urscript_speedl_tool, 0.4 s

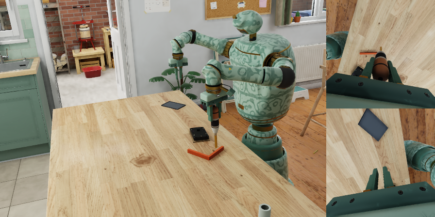R 65 554 1935, 0 100 0, 98 0 21, 15. L 188 547 1263, 3 100 6, -84 6 -53, 34. Base. Camera 1566, -2 37 93, 100 6 0

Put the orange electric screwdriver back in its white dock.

speedl(in_tool([0.000, 0.000, 0.000, 0.00, 0.00, 0.00]), a=5) # right
rq_move(221) # right
speedl(in_tool([0.209, 0.082, -0.043, -0.08, 0.00, 0.00]), a=5) # left
rq_move(254) # left
set_base([0.000, 0.000, 0.000])
